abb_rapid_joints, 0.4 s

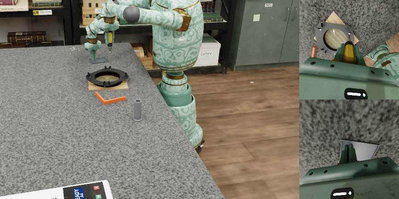R joints 88 38 -105 86 105 -80 132, 527 -229 15, -1 1 -100, -86 -50 0, 3. L joints 113 17 -99 100 132 -100 50, 456 27 227, 0 0 -100, -88 -47 -1, 29. Torso joints 280. Base. Camera 816 2150 975, -25 -84 -47, -96 27 4
T_ROB_R: MoveAbsJ [88.2,38.5,-105.1,85.7,104.9,-79.5,132.1], vmax, fine, tool0;
T_ROB_R: g_MoveTo 2.9;
T_ROB_L: MoveAbsJ [113.2,16.9,-99.0,99.6,132.3,-99.8,50.0], vmax, fine, tool0;
T_ROB_L: g_MoveTo 29.2;
Set_torso [280.4];
Set_base [0.0,0.0,0.0];

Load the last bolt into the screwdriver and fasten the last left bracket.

T_ROB_R: MoveAbsJ [89.9,39.1,-105.0,87.2,106.4,-81.2,133.1], vmax, fine, tool0;
T_ROB_R: g_MoveTo 0.4;
T_ROB_L: MoveAbsJ [112.2,20.4,-96.5,104.3,128.1,-95.9,50.2], vmax, fine, tool0;
T_ROB_L: g_MoveTo 19.0;
